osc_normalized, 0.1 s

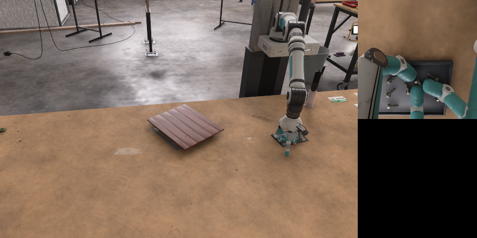R 748 -228 2, 3 2 -100, -70 -72 -3, 15, tips 0 -16 133, 111 -36 131, 9 12 132, -10 12 132, -113 -37 129. Base. Camera 1743 -894 864, -82 11 -56, 14 99 0

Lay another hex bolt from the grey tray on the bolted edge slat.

[0.004, 0.003, 0.001, 0.000, 0.000, 0.000, 0.85, 0.000, 0.006, -0.003, 0.000, 0.000, 0.000, -0.008, -0.010, 0.000, 0.003, -0.006, -0.003, 0.000, 0.000, 0.000, 0.000, 0.000, 0.000]
